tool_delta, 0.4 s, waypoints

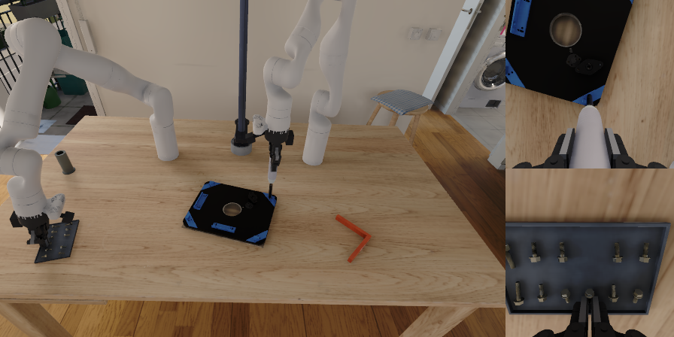R -627 753 522, -19 98 -5, 26 0 -97, 3. L 92 586 734, 0 100 1, -4 -1 100, 30. Camera 783, 2 64 77, 100 -4 0

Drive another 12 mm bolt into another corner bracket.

R499499483500500500497 L500500502501502500470
